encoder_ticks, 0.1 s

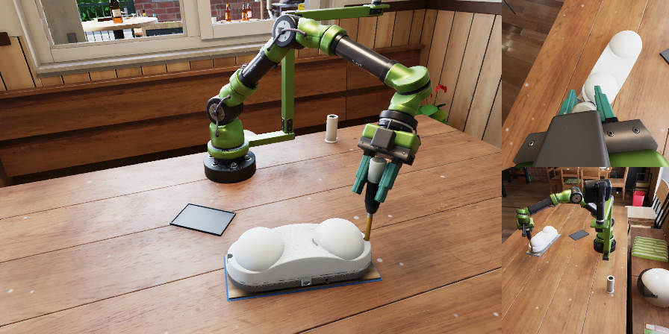R joints -43 40 -19 70 -51 85 72, 507 158 189, 30 -52 -80, -87 -50 0, 35. Camera 967 -203 556, -84 24 -49, 30 95 -5
1558,2505,1831,2849,1467,3013,2870,35

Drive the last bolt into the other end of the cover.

1558,2504,1831,2850,1467,3013,2870,0
